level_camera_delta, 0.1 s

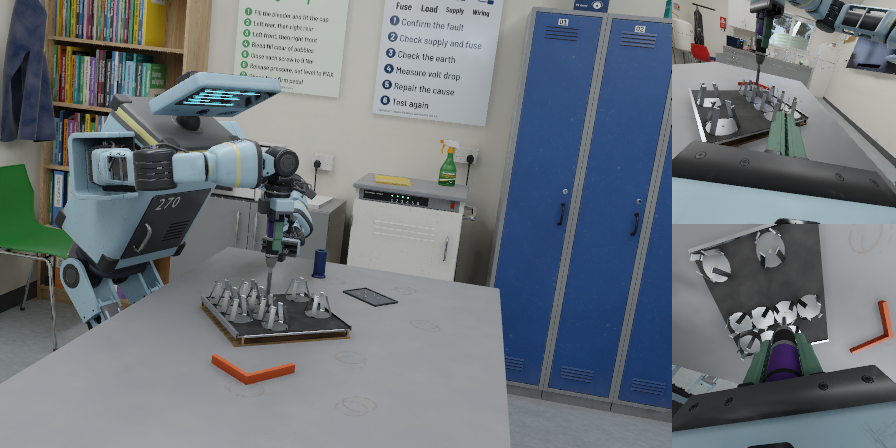R -112 427 1799, 0 100 0, 43 0 -90, 33. L -137 527 2101, -23 -1 -97, -97 0 23, 2. Base. Camera 649, 2 20 98, 99 -11 0

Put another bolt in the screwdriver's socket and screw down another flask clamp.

R497475521500506500467 L499501497500500500498
